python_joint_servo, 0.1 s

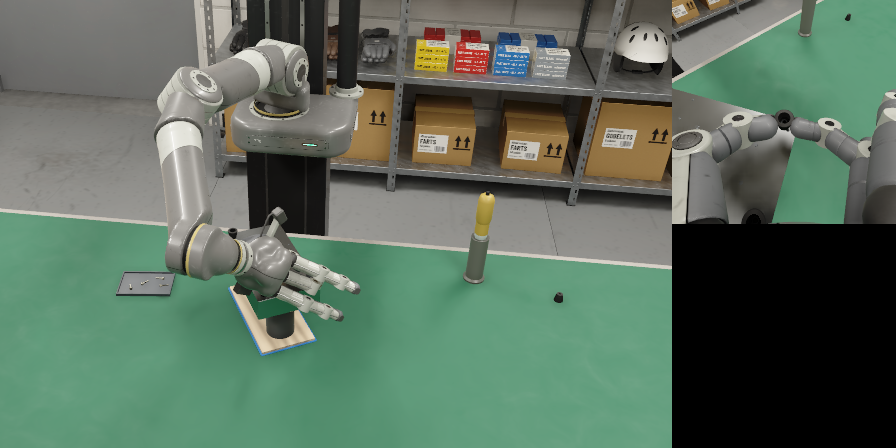R joints 22 76 57 51 -51 127 -70, 633 154 170, -60 58 -55, 71 70 -3, 12, tips 0 -19 158, 30 108 171, 0 16 159, -30 103 172. Torso joints 705. Base. Camera 1731 296 1031, -82 -7 -56, -11 99 3
arm.servo_j([0.381, 1.323, 0.986, 0.887, -0.898, 2.223, -1.227])
arm.gripper.move(0.012)
arm.move_thumb(0.000, -0.019, 0.158)
arm.move_index(0.030, 0.108, 0.171)
arm.move_middle(0.000, 0.016, 0.159)
arm.move_ring(-0.030, 0.103, 0.172)
torso.move(0.705)
base.move(0.000, 0.000, 0.000)

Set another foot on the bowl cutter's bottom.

arm.servo_j([0.381, 1.326, 0.985, 0.886, -0.898, 2.220, -1.228])
arm.gripper.move(0.000)
arm.move_thumb(0.000, -0.017, 0.157)
arm.move_index(0.030, 0.111, 0.168)
arm.move_middle(0.000, 0.013, 0.158)
arm.move_ring(-0.030, 0.102, 0.172)
